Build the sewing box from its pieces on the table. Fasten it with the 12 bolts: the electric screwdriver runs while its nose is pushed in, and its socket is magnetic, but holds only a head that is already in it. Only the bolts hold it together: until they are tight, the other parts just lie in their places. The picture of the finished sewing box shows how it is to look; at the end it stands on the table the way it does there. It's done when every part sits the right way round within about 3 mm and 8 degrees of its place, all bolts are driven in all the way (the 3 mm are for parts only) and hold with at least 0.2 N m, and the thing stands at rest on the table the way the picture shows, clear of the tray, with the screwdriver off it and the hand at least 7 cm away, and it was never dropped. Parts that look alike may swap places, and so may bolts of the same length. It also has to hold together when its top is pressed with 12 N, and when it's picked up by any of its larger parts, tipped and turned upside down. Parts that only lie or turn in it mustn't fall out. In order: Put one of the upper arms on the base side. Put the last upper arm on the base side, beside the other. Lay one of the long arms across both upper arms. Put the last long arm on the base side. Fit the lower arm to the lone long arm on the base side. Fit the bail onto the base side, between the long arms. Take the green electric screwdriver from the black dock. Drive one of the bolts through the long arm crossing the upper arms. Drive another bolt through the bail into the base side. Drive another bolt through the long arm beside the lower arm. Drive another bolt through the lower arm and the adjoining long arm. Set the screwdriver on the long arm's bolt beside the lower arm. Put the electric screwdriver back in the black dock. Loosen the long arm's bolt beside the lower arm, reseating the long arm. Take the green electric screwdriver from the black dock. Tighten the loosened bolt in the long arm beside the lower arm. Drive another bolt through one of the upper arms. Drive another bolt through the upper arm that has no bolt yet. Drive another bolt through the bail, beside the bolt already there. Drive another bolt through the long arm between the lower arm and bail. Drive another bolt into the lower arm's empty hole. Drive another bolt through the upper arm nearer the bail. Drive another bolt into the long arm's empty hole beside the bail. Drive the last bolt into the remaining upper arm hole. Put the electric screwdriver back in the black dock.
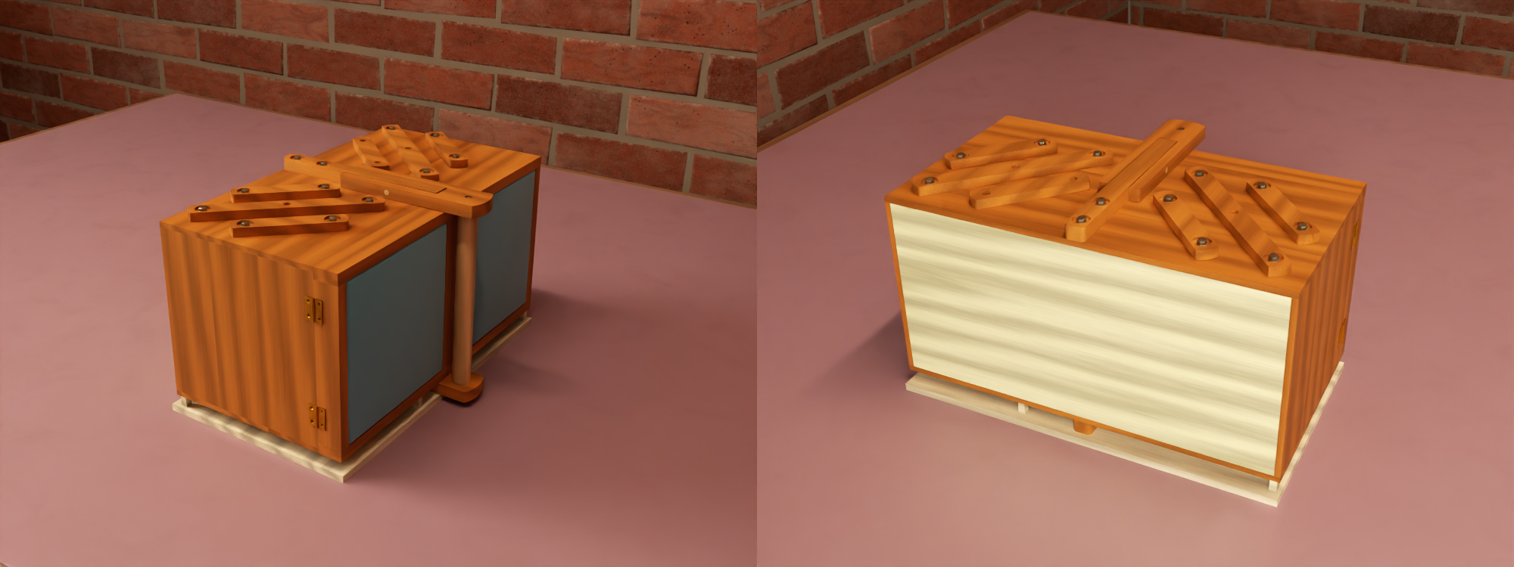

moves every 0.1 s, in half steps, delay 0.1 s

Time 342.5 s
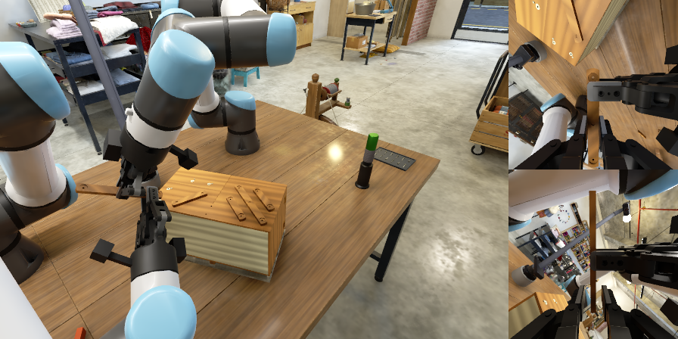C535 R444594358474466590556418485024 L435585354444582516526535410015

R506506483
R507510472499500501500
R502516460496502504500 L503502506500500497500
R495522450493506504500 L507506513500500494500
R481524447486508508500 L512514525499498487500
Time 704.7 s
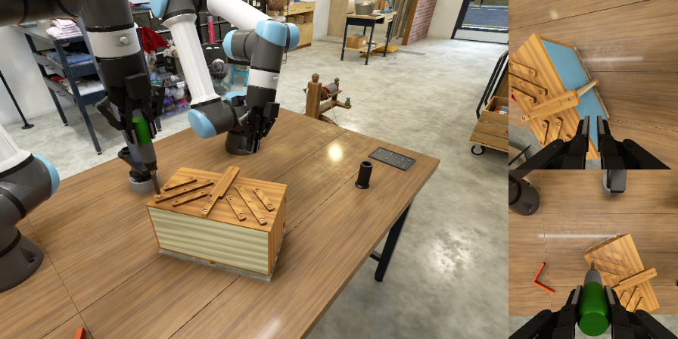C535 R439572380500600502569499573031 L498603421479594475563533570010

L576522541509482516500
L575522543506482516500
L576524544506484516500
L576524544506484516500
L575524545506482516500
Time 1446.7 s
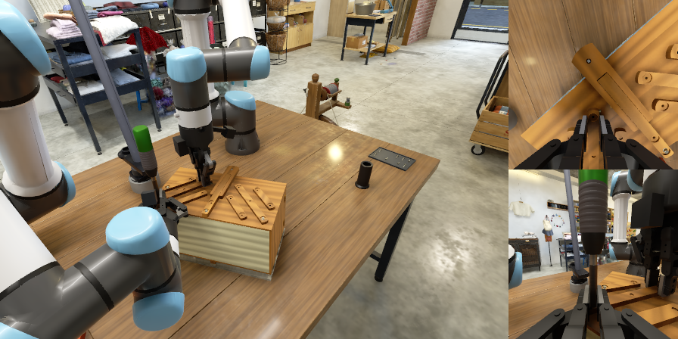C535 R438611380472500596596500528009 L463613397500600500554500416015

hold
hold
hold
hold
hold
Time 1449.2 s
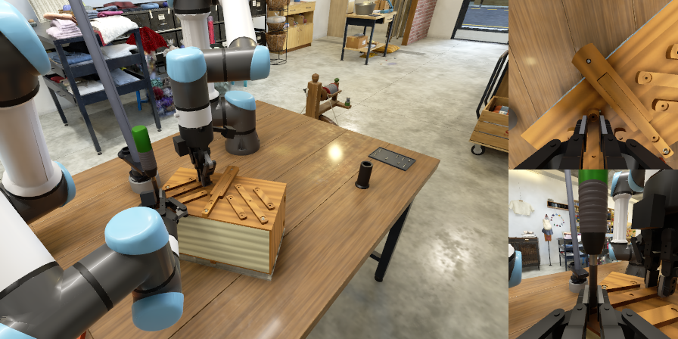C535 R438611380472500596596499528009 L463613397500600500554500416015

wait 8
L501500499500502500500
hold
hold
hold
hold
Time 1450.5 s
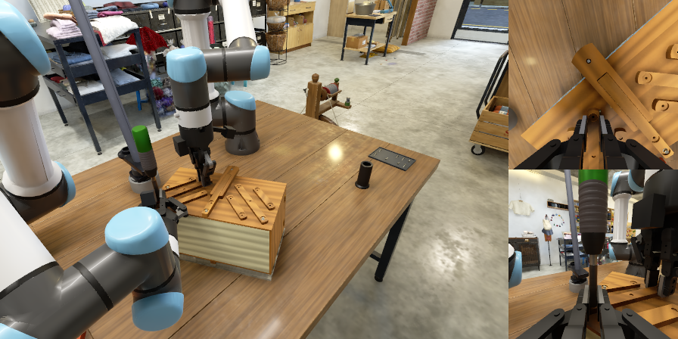C535 R438611380472500596596500528009 L463613397500600500554500416015

hold
hold
hold
hold
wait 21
L501500499500502500514
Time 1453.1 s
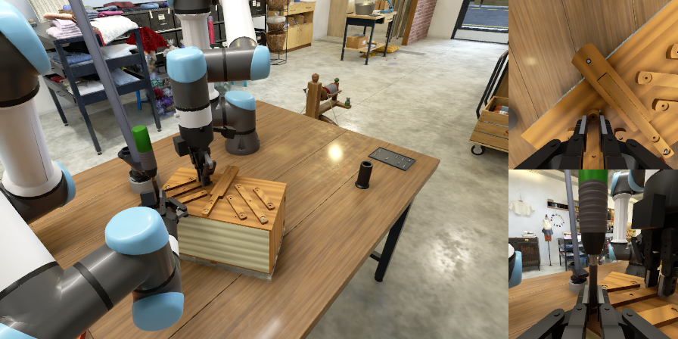C535 R438611380472500596596500528009 L463613397500600500554500416015

L501500499500502500510
hold
hold
hold
hold
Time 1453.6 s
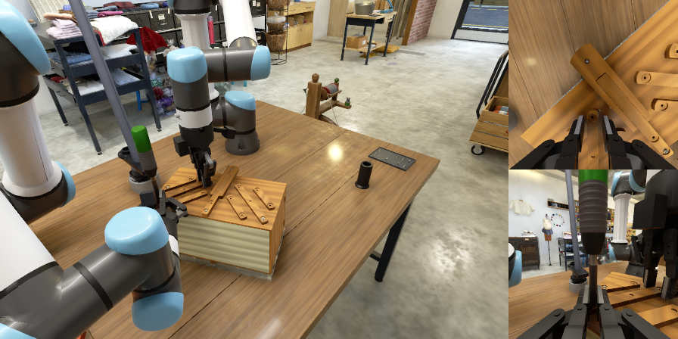C535 R438611380472500596596500528009 L463613397500600500554500416026

hold
hold
hold
L500498500
L500494500
L500484500
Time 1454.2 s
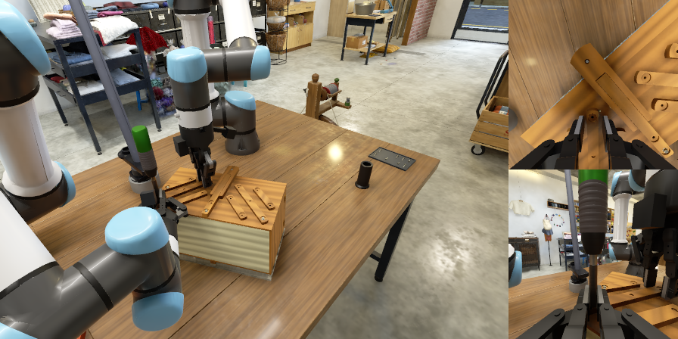C535 R438611380472500596596499528009 L463613397500600500554500416026

L500474500
L500458500
L501444501500498500504
L501428499500496500500
L500422497501492499508
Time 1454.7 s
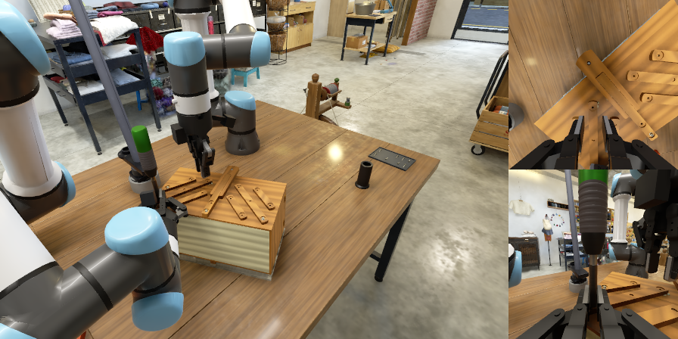C535 R438611380472500596596498528009 L463603397500600500554500416026

L501420499501482499500
L503426500501472501505
L503432500501460501500
L503436500501452501505
L503436500501448501500
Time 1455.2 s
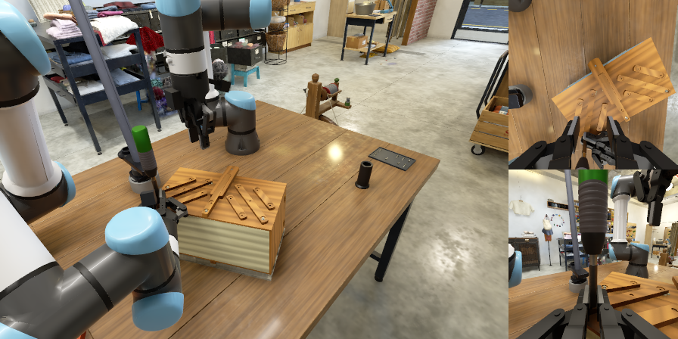C535 R438611380472500596596499528009 L464581397500600500574500433044

L501434501500448500508
L494442497500454500500
L486450491501460501500
L474466483503470500500
L461480476503482500500
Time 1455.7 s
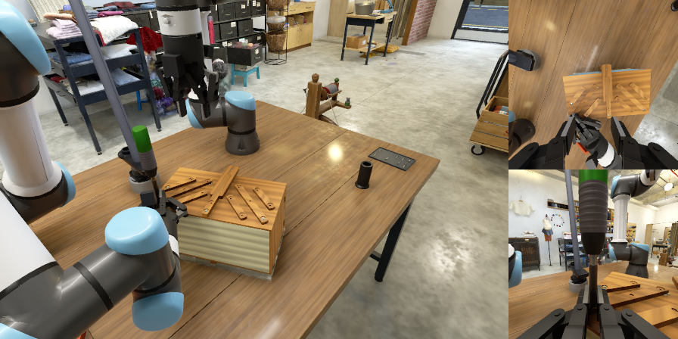C535 R438611380472500596596500528009 L463566396500600500595500468050

L452492468501492501500
L446496463
L444498460
L445500461
L447500467
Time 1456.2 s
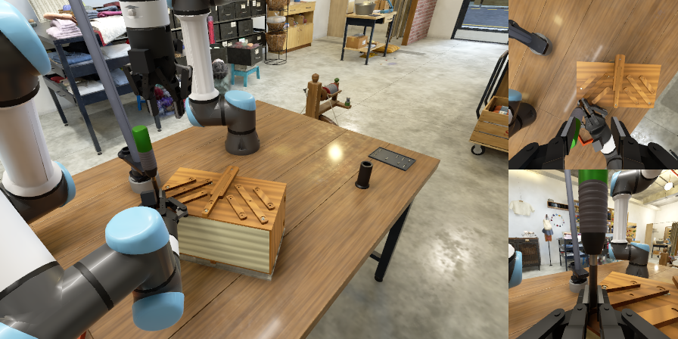C535 R438611380472500596596500528009 L449563388500600501597500477050

L453500473
L467500479
L479502486
hold
L497500500
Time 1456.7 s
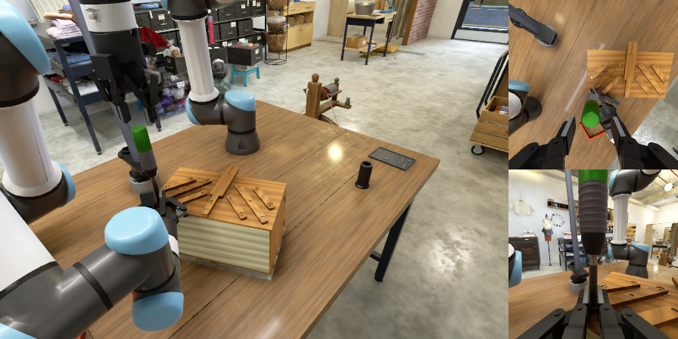C535 R438611380472500596596500528009 L439563381500600501597500477050

hold
hold
hold
hold
hold
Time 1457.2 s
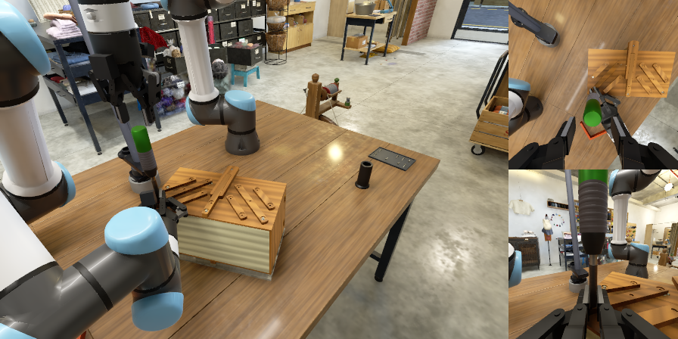C535 R438611380472500596596499528009 L438563381499600501597501476050

hold
hold
hold
hold
hold
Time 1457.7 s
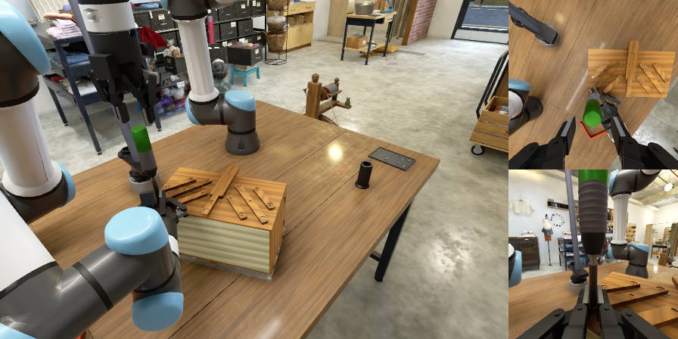C535 R438611380472500596596499528009 L438563381499600501597501476050

hold
hold
hold
hold
hold
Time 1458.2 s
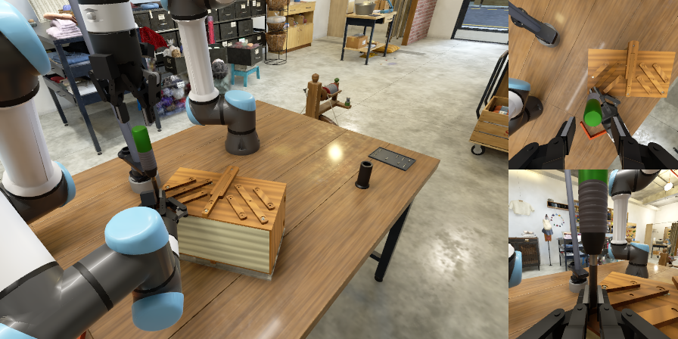C535 R438611380472500596596499528009 L438563381499600501597501476050

hold
hold
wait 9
L500502500
L500510500
L499520499
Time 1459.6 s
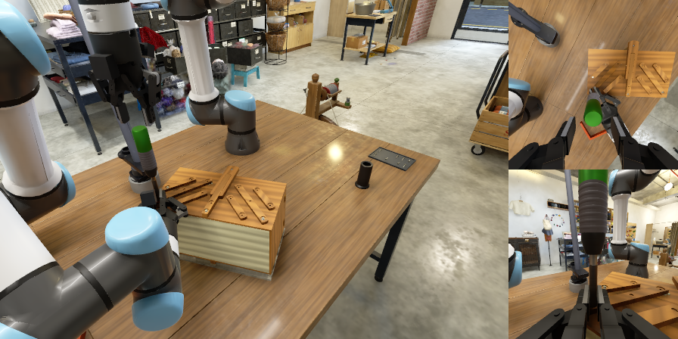C535 R438611380472500596596500528009 L438563381499600501597501476050

L499532499
L497540497499500499500
L499544499
L499540499
L500530500500500500500
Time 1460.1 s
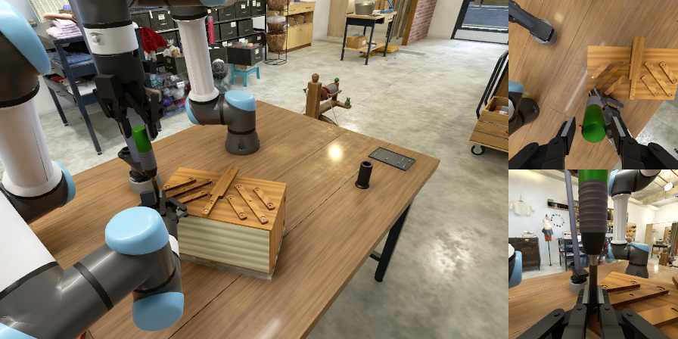C535 R438611380472500596596500528009 L438573380500600501597500476050

L500518500
L500512500
hold
L500502500
L500500500500500500460
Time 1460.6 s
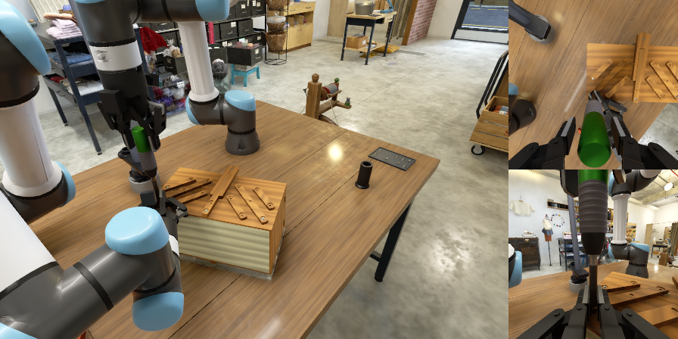C535 R438611380472500596596500528009 L438577380500600501597500476050

L500500500500500500460
L500500500500500500460
L500502500500500500490
L500502500500500500490
L500502500500500500490
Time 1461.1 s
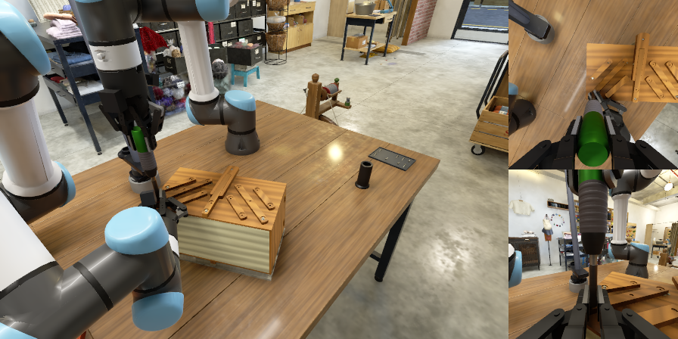C535 R438611380472500596596499528009 L438577380500600501597500476031

hold
hold
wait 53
R500500500499500501514
R500500500499500501513
hold
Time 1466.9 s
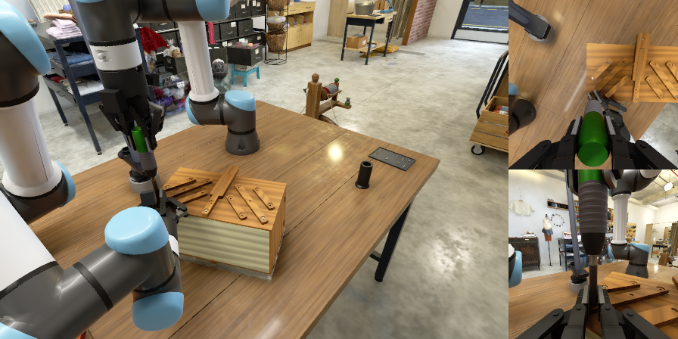C535 R438611380472500596596500528021 L438577380500600501597500476031

hold
hold
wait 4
R500498500500502500500
R500496500499506499500
R500492503499512499500
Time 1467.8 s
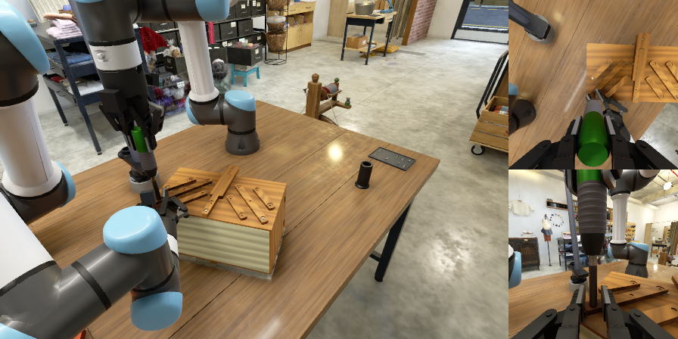C535 R438611380473501596596500527023 L438577380500600501597500476031

R498490504497520500500
R498490504494524500500
R500490506494524500500
R501490507494524500500
R503492509493524498500
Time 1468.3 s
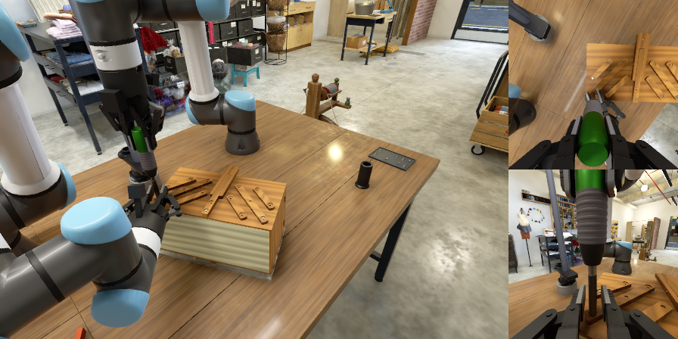C535 R438608382492504600600500508022 L438577380500600501597500476031

R501492510492524500500
R500492511493524501500
R501494513494522500500
R504498513496518498500
R504500516497512500500
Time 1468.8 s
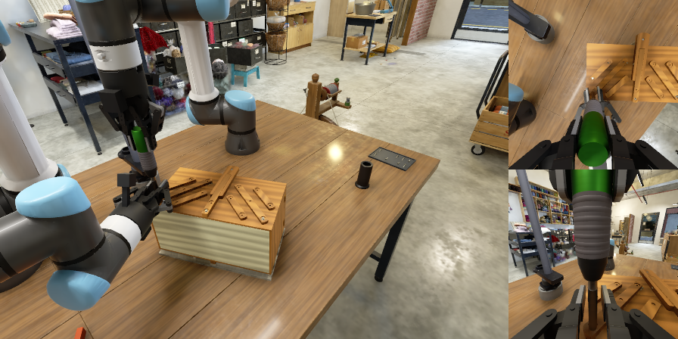C535 R439607385514510599599499486023 L438577380500600501597500476031

R504500519499510501500
R505502517500508500500
R505504517500508500500
R502502514500506500500
R501500510500504500500
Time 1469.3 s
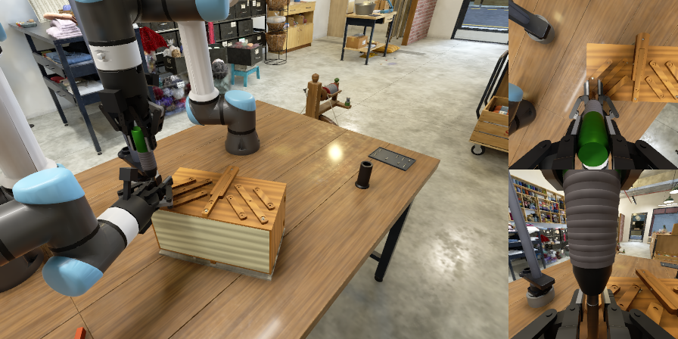C535 R440607389522510597598500478023 L438577380500600501597500476031

hold
hold
hold
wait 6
R501500501
R503500503
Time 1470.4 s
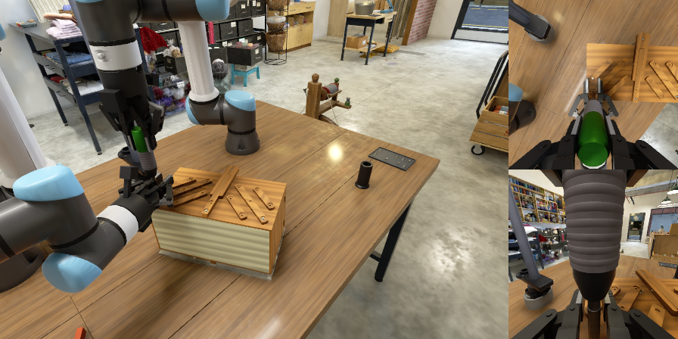C535 R440607390523510597597500477023 L438577380500600501597500476031

R503500506
R503500506
R501500504
R501502504
R501502507
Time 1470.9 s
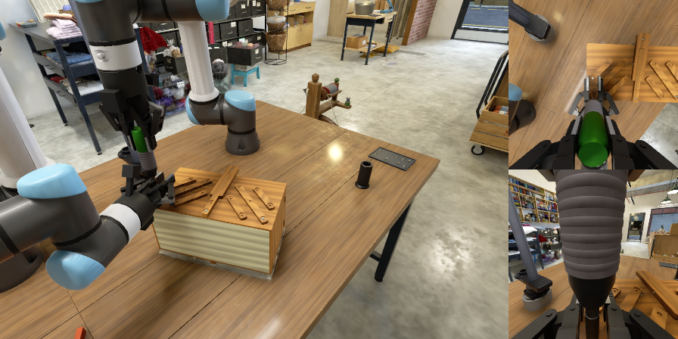C535 R441607391523510597597500477023 L438577380500600501597500476031

R501500507
R500500506
R500500506
R501500504
R500500503
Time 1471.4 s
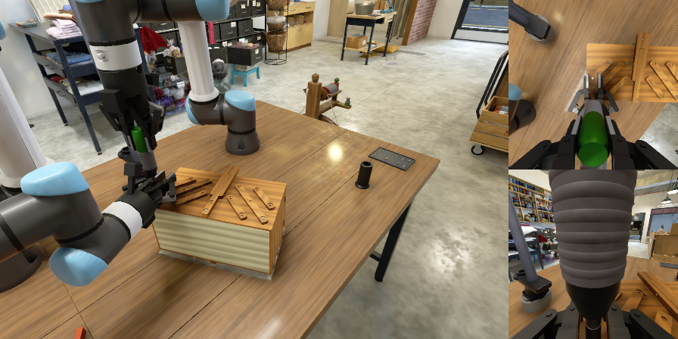C535 R441607393523510597597500477023 L438577380500600501597500476031

hold
hold
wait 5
R501500501500502500478
hold
R500500500
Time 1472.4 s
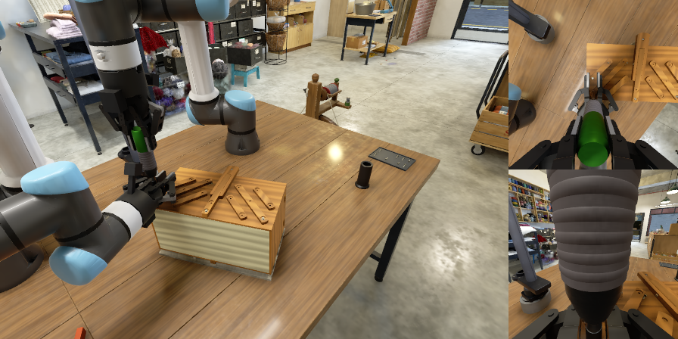C535 R441607394524510597597500476003 L438577380500600501597500476031

hold
hold
hold
hold
hold
hold
hold
hold
hold
hold
hold
hold
hold
hold
hold
R500500500500500500500
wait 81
R500502500
hold
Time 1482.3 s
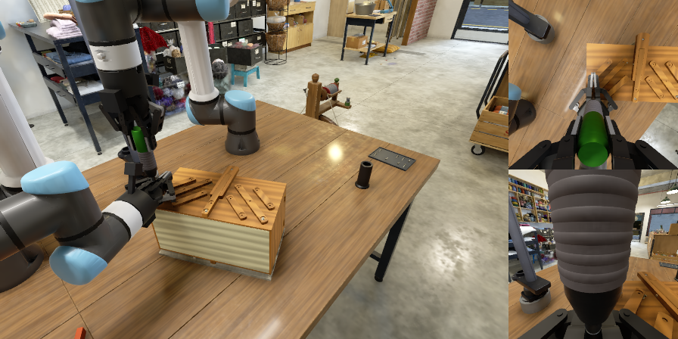C535 R441607394524510597597500476003 L438577380500600501597500476031

R500504500
hold
hold
hold
hold
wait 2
